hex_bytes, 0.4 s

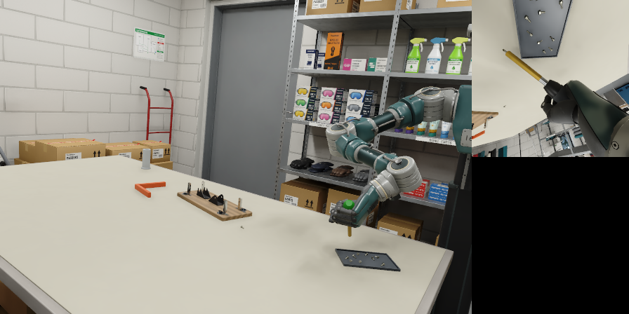R 268 293 931, -90 17 41, -11 81 -58, 0, tips 35 64 103, 20 38 67, 5 36 67, -10 33 63, -22 31 60. Base. Camera 420, 2 18 98, 100 -9 0

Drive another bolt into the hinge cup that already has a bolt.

7E25F9B348FB833A0AFFF80080080080080080080080080080080080080C80B80A800800800
